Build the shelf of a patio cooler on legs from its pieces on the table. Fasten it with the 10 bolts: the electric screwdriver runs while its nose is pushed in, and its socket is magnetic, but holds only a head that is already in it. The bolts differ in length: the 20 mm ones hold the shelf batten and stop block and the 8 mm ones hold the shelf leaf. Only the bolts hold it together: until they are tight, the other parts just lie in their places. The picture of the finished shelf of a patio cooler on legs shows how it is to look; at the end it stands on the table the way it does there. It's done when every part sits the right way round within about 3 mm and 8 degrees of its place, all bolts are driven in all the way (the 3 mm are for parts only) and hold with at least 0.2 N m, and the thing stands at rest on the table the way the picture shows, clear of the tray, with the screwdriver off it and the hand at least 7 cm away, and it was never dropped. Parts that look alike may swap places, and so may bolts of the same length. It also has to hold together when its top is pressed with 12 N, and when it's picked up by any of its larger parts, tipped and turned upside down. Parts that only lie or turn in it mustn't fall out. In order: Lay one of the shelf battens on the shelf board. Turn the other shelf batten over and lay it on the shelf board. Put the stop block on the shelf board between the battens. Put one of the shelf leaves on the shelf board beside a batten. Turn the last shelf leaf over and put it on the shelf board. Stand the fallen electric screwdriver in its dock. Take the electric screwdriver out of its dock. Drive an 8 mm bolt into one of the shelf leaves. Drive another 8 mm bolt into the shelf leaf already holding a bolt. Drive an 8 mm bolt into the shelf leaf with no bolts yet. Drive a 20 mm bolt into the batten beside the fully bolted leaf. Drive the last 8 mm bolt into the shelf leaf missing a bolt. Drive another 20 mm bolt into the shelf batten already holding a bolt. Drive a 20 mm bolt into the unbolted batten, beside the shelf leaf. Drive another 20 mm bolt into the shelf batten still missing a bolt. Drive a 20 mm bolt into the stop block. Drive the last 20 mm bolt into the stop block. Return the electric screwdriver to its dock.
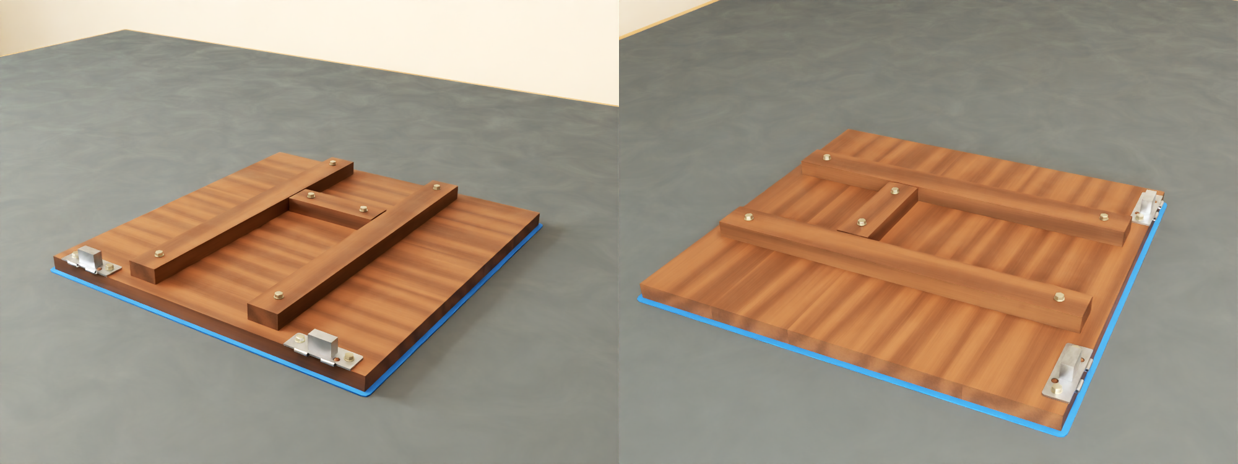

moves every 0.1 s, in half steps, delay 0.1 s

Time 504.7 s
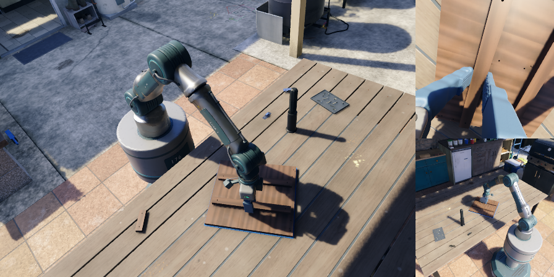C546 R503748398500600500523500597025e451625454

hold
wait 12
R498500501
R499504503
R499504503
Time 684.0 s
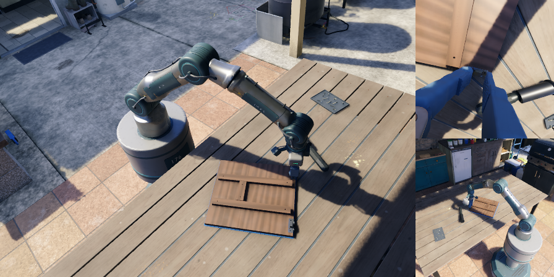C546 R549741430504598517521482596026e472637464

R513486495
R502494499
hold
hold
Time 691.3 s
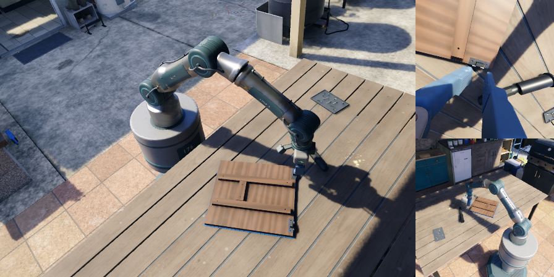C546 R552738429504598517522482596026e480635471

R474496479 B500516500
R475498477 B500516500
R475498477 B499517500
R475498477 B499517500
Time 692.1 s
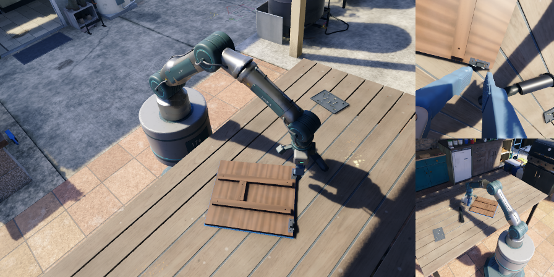C546 R552738429504598517522482596026e485634477

R473498475 B500518500
R473496475 B500518500
R475498475 B500518500
R473498475 B499519500
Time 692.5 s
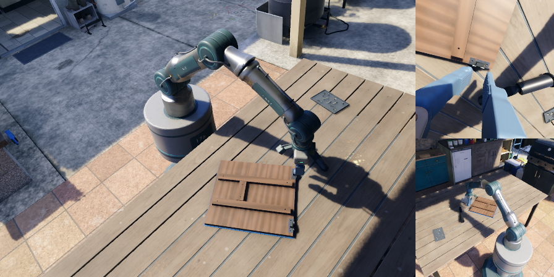C546 R552738429504598517522482596026e488634479

R473496475 B499519499
R473496475498500501500 B500518499
R472498474 B500518500
R473498475 B500518500
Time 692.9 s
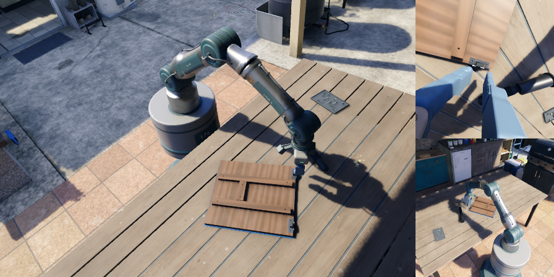C546 R552738429504598517522482596026e491635482

R473498477 B499518500
R473496475 B500518500
R473498477 B500518500
R475498477 B500518500
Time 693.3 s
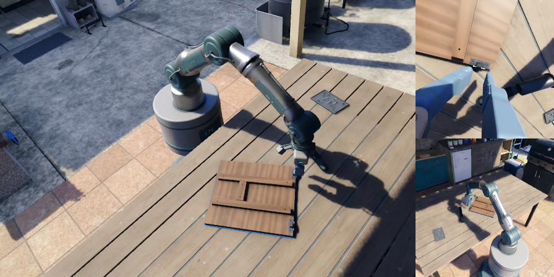C546 R552738429504598517522483596026e494635485

R475498477 B499517500
R476498479 B499517500
R474498479 B500517500
R476498479 B500517500
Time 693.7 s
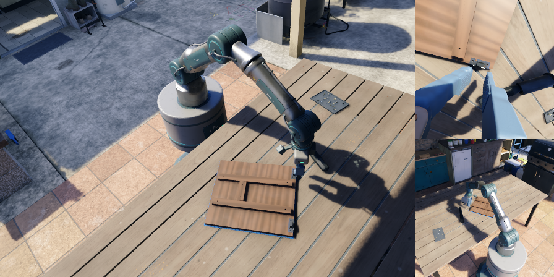C546 R552738429504598517522483596026e496636488

R478498478 B500516500
R476498481 B500515500
R476496481 B500515500
R479496482 B499515500
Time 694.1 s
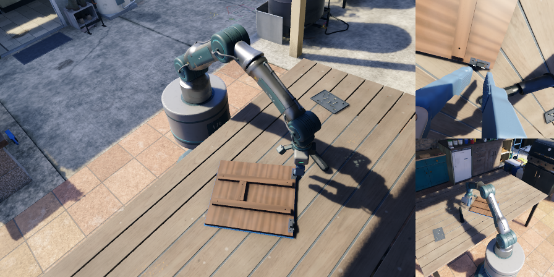C546 R552738428504598517522483596026e499637490

R479496482 B499515500
R479498482 B500514499
R482498483 B500513499
R482498485 B500512500
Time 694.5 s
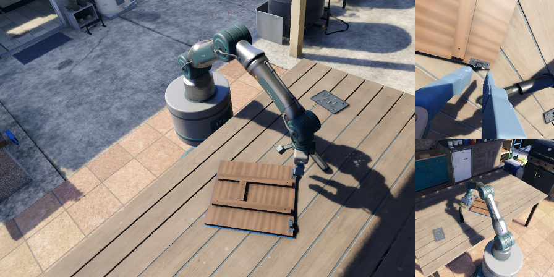C546 R552738428504599517522483596026e501637492

R480496486 B500512500
R482498485 B500512500
R485498486 B500511500
R485498488 B499511500
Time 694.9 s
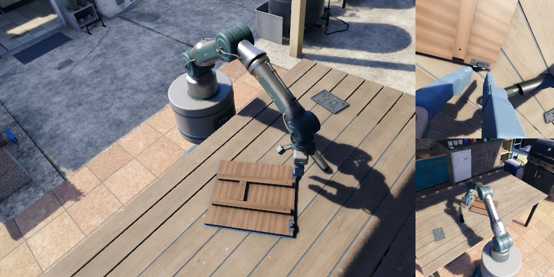C546 R552738428504598517522483596026e503639493

R485496488 B499510500
R486496490 B500509500
R488498489 B500508500
R489498491 B500508500
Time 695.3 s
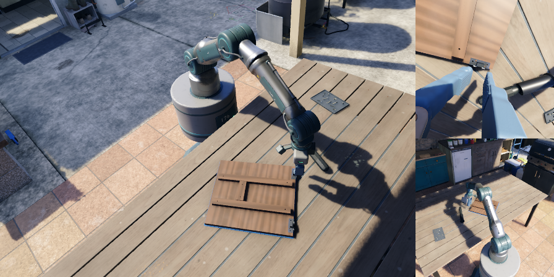C546 R552738428504599517522483596026e505639495

R490496495 B500507500
R492496494 B500507500
R492498494 B500506500
R492498496 B500505500
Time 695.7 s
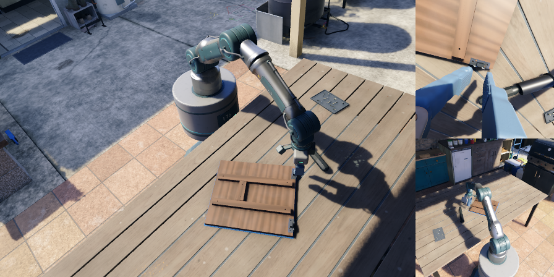C546 R552738428504598517522483596026e506640496

R492498496 B500504500
R495498497 B500503500
R496498499 B500503500
hold
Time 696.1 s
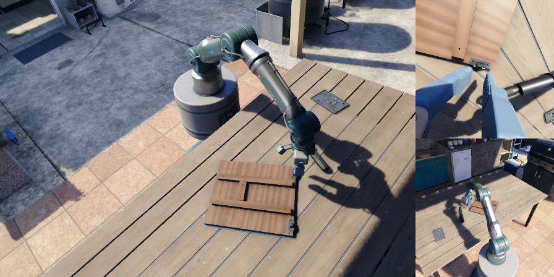C546 R552738428504598517522483596026e507641497

R498498501
hold
hold
hold
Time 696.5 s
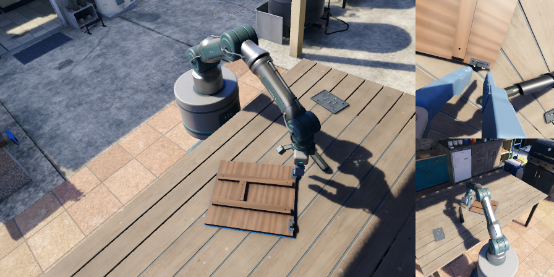C546 R552739428504598517522483596026e507641497

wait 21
R499496503500500500536
R504490507500498500500
R513478514499494498500
R517476518497484497500
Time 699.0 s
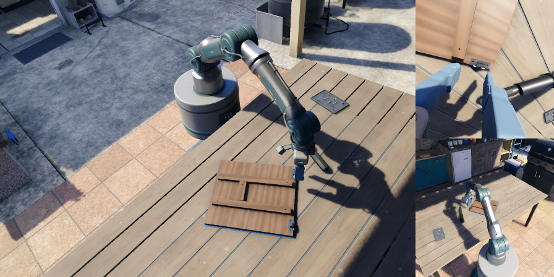C546 R552738429504598517521483596064e507641497

R511486515497476497500
R510496511497470497500
R510500509496466495500
R508498510498464494500
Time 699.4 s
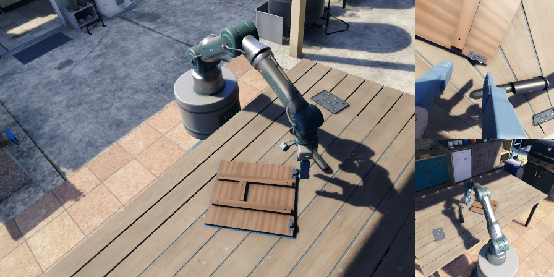C546 R555736431504599516506484599062e508638499

R506498513498464494500
R508498512498464494500
R510498511498466494500
R510496509498466494500
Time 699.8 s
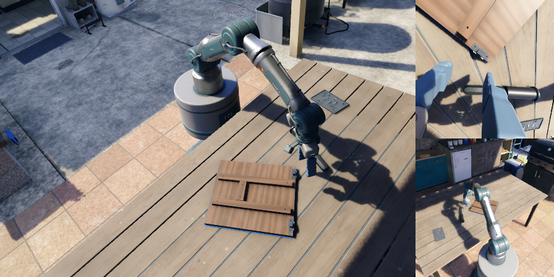C546 R557736433504599515479486597062e508637500

R508498512500464494500
R508498512500464494500
R510498511500466494500
R510498511500466494500
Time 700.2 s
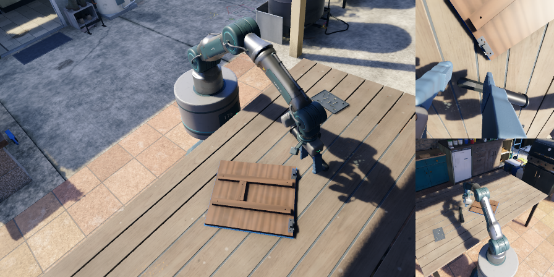C546 R558736435505599516454488588062e509637501

R508498512500466494500
R506498513502464493500
R506498513502464493500
R508498510502466493500
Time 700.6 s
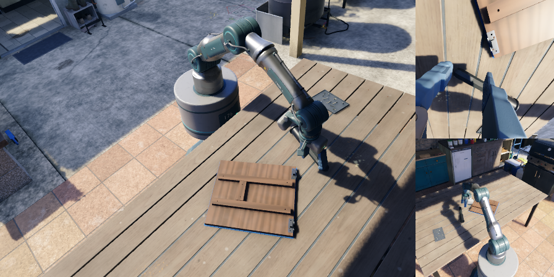C546 R560736437506598518433491574062e510637501

R508498512503466495500
R508498512503466495500
R508498512503464495500
R508498512504464494500
